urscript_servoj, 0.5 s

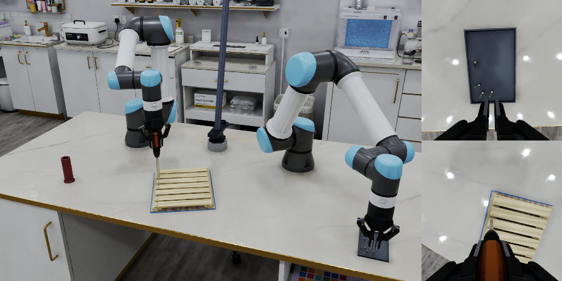R joints 23 -2 114 113 89 -16, 426 -119 199, 1 2 -100, -62 78 0, 30. L joints -43 31 95 126 90 -46, 622 753 58, 1 0 -100, 5 100 0, 8. Camera 1807 642 905, -85 -32 -41, -34 94 -2
servoj([0.3967, -0.0278, 1.9919, 1.9808, 1.5611, -0.2720]) # right
rq_move(165) # right
servoj([-0.7422, 0.5432, 1.6520, 2.1958, 1.5710, -0.7956]) # left
rq_move(231) # left

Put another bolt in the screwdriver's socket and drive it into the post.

servoj([0.3967, -0.0214, 2.0016, 1.9971, 1.5612, -0.2721]) # right
rq_move(191) # right
rq_move(228) # left
